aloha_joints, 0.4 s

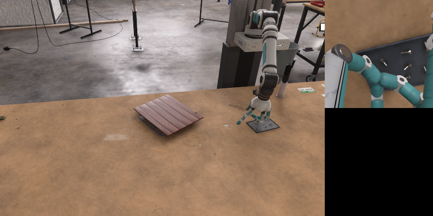R joints 19 69 54 -4 60 -49, 710 -244 32, -6 -4 -100, 85 52 -7, 0, tips 0 -10 121, 104 -34 137, 5 3 123, -6 4 123, -106 -35 135. Torso joints 672. Base. Camera 1743 -894 864, -82 11 -56, 14 99 0
[0.338, 1.201, 0.941, -0.072, 1.048, -0.853, 0.00, 0.000, -0.010, 0.121, 0.104, -0.034, 0.137, 0.005, 0.003, 0.123, -0.006, 0.004, 0.123, -0.106, -0.035, 0.135, 0.672, 0.000, 0.000, 0.000]

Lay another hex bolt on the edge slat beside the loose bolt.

[0.338, 1.202, 0.940, -0.072, 1.048, -0.854, 0.10, 0.000, -0.016, 0.133, 0.113, -0.036, 0.129, 0.009, 0.013, 0.133, -0.010, 0.013, 0.133, -0.113, -0.036, 0.129, 0.672, 0.000, 0.000, 0.000]
